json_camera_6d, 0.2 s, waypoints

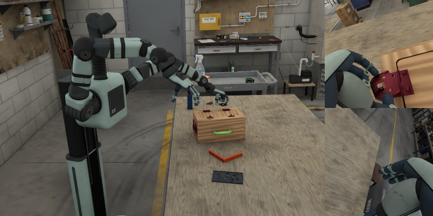R 90 -28 1281, 5 94 34, 92 9 -37, 81, tips 13 -10 103, 18 89 104, 3 89 105, -11 90 102. L 387 -19 2066, 24 97 -6, -90 20 -39, 22, tips 14 -15 91, 13 -63 92, 5 -38 53, -9 -36 47. Base. Camera 892, -5 -94 -34
{"right": {"position": [0.090, -0.028, 1.281], "rotation": [0.380, -0.335, 0.862, 0.924, 0.090, -0.372], "gripper": 0.081, "thumb": [0.013, -0.010, 0.103], "index": [0.018, 0.089, 0.104], "middle": [0.003, 0.089, 0.105], "ring": [-0.011, 0.090, 0.102]}, "left": {"position": [0.387, -0.019, 2.066], "rotation": [0.363, -0.149, -0.920, -0.901, 0.196, -0.387], "gripper": 0.022, "thumb": [0.014, -0.015, 0.091], "index": [0.013, -0.063, 0.092], "middle": [0.005, -0.038, 0.053], "ring": [-0.009, -0.036, 0.047]}, "base": [0.000, 0.000, 0.000]}

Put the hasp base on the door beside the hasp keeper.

{"right": {"position": [0.090, -0.028, 1.281], "rotation": [0.380, -0.335, 0.862, 0.924, 0.090, -0.372], "gripper": 0.081, "thumb": [0.013, -0.010, 0.103], "index": [0.018, 0.089, 0.104], "middle": [0.003, 0.089, 0.105], "ring": [-0.011, 0.090, 0.102]}, "left": {"position": [0.396, -0.010, 2.032], "rotation": [0.225, -0.125, -0.966, -0.960, 0.144, -0.242], "gripper": 0.007, "thumb": [0.014, -0.022, 0.090], "index": [0.014, -0.057, 0.090], "middle": [0.005, -0.038, 0.053], "ring": [-0.009, -0.036, 0.047]}, "base": [0.000, 0.000, 0.000]}
